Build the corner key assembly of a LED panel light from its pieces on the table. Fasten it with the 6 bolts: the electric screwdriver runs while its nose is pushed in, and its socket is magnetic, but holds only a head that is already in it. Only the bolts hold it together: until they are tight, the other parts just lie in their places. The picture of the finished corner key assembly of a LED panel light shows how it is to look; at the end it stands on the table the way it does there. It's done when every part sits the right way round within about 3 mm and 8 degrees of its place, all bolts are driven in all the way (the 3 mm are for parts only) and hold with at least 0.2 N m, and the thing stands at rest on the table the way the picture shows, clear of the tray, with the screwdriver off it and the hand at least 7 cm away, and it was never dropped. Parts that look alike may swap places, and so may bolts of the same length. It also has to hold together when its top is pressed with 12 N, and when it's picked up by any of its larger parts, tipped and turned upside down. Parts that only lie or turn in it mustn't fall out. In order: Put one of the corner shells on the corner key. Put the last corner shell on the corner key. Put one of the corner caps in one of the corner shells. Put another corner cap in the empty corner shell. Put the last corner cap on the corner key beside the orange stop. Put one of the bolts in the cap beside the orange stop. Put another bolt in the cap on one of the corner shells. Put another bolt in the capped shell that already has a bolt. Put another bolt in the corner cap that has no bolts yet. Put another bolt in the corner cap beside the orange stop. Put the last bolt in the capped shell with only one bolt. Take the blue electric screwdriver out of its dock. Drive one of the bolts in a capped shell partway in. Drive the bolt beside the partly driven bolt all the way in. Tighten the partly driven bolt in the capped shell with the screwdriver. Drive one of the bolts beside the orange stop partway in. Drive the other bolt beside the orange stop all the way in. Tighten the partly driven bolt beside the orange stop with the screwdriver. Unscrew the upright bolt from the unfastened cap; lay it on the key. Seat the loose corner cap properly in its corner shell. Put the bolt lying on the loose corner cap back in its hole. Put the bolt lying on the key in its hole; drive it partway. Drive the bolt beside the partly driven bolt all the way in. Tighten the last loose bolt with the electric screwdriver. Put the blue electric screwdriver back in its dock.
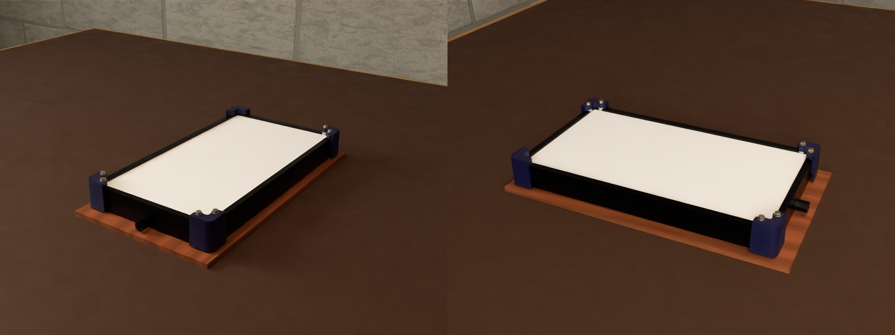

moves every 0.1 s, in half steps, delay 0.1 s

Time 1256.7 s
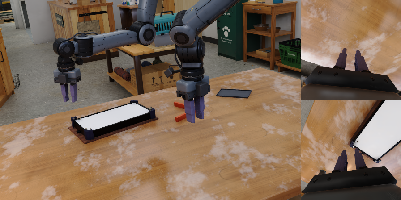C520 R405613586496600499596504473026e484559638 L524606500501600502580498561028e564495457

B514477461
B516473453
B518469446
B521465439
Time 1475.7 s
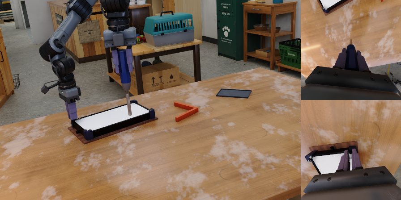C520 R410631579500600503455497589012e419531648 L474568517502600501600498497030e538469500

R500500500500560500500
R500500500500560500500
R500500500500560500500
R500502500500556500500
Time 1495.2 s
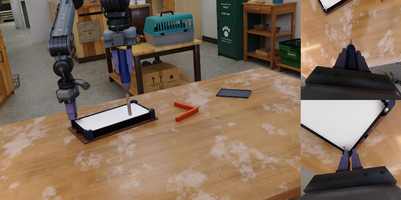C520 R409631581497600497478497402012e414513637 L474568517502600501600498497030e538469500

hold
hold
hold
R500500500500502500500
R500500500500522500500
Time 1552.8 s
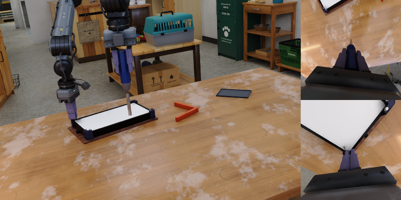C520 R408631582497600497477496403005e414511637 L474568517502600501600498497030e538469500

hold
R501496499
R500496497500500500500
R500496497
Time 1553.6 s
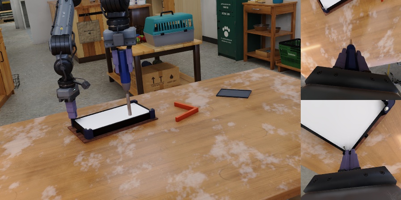C520 R408630582497600497477496403005e413510637 L474568517502600501600498497030e538469500

R497494500
hold
hold
hold
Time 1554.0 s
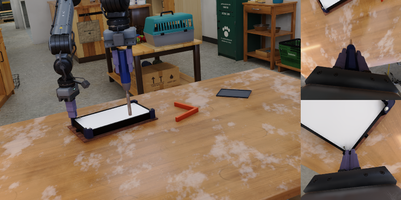C520 R408629582497600497477496403005e413510637 L474568517502600501600498497030e538469500

hold
hold
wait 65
R500500500
hold
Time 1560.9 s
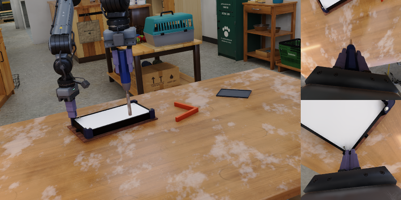C520 R408629582497600497477496403005e413510637 L474568517502600501600498497030e538469500

R500502500
hold
R499502499
R500500497
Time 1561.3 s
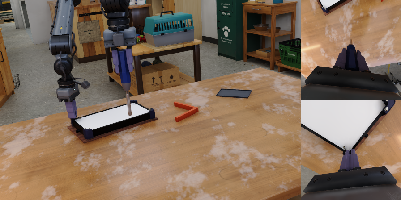C520 R408630582497600497477496403005e413510637 L474568517502600501600498497030e538469500

R500500497
R501500499
R501502499
hold
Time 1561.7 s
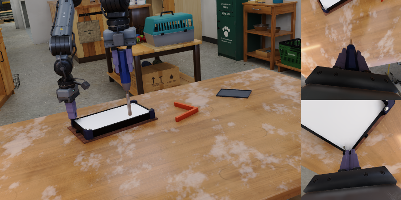C520 R408630582496600497477496403005e414511636 L474568517502600501600498497030e538469500

R503502500
hold
hold
hold
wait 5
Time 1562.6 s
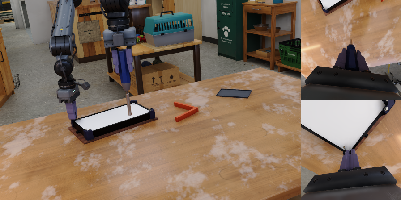C520 R408631582496600497477496403005e414511636 L474568517502600501600498497030e538469500

hold
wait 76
R500498500500500500514
R500498500500500500508
hold
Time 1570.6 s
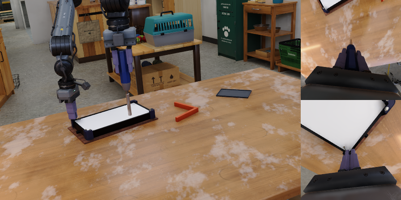C520 R408631582496600497477496403005e414511637 L474568517502600501600498497030e538469500

hold
hold
hold
hold
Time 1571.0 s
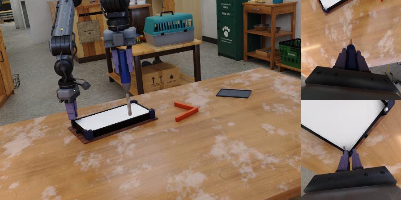C520 R409631582496600497477496403013e414511637 L474568517502600501600498497030e538469500

hold
R499498499
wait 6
R500500500500500500497
hold
hold
hold
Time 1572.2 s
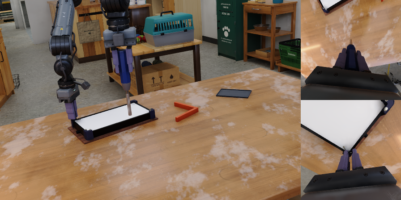C520 R408630582496600497477496403013e413511637 L474568517502600501600498497030e538469500

R500500500500500500497
hold
hold
hold
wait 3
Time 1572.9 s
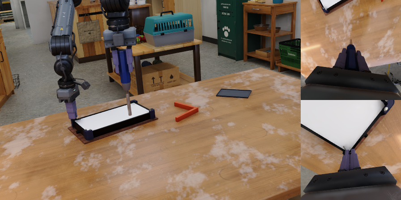C520 R408630582496600497477496403005e413511637 L474568517502600501600498497030e538469500

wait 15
R500500500500500500507
hold
hold
hold
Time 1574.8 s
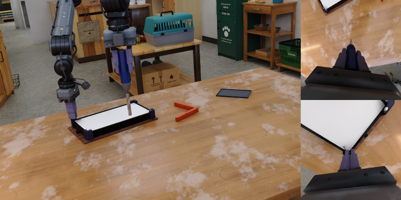C520 R408630582496600497477496403005e413511637 L474568517502600501600498497030e538469500

hold
hold
hold
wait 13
R500500500500504500500
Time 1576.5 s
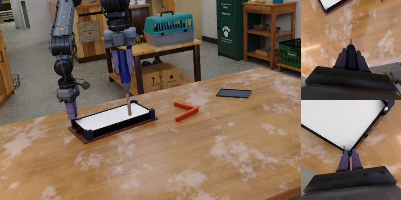C520 R408630582496600497477496403012e413511637 L474568517502600501600498497030e538469500

R500500500500526500500
R499500499500548500500
R499500499500558500500
R500500500500560500500
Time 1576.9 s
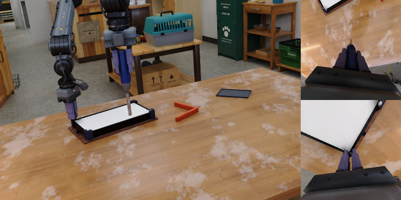C520 R409630582496600498454496411012e413513638 L474568517502600501600498497030e538469500

R501500501500562500500
R500500500500562500500
R499500499500560500500
R501500499499560499500
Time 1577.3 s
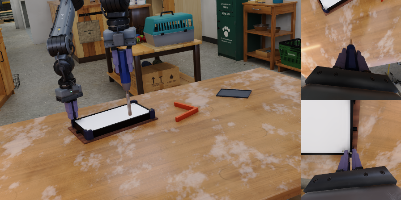C520 R409630582495600500418496442012e414516640 L474568517502600501600498497030e538469500

R500500500500560500500
R500500500500558500500
R500500497500560500500
R499500499501560499500
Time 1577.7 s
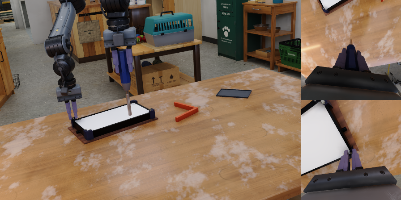C520 R410630581496600501401496485012e414519642 L474568517502600501600498497030e538469500

R500500500500560500500
R500500500500560500500
R500500500499560499500
R499500499500560500500
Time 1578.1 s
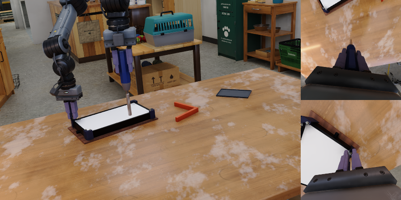C520 R410630580498600503405497531012e415522644 L474568517502600501600498497030e538469500

R500500500500560500500
R503500497500558500500
R500500500500560500500
R501500499500560500500
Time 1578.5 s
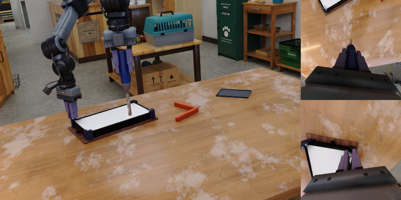C520 R410630580499600503429497570012e416525645 L474568517502600501600498497030e538469500

R500500500500560500500
R500500500500560500500
R500500500500560500500
R499500499500560500500
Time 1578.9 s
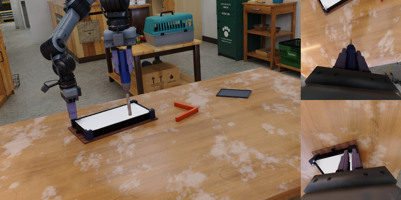C520 R410630579500600503463497593012e417527646 L474568517502600501600498497030e538469500

R497500500500560500500
R500500500499560499500
R500502500499556499500
R500500500500534500500
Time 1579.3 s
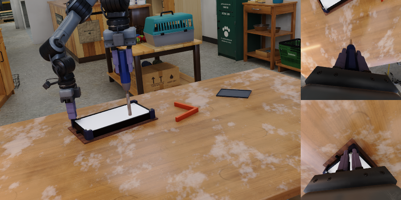C520 R409630579502600501514498599012e419531649 L474568517502600501600498497030e538469500

hold
hold
hold
hold
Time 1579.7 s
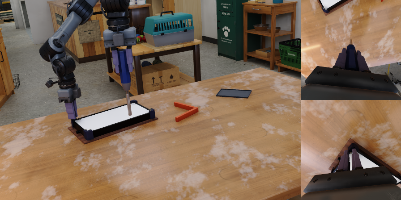C520 R409630579502600501523498597012e419531649 L474568517502600501600498497030e538469500

R500500497
hold
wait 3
R500500500500500500497
hold
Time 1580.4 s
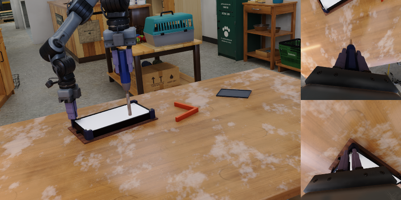C520 R409630578502600501523498597012e419531648 L474568517502600501600498497030e538469500

R500500500500500500507
hold
R500500500500500500497
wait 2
R500500500500500500507
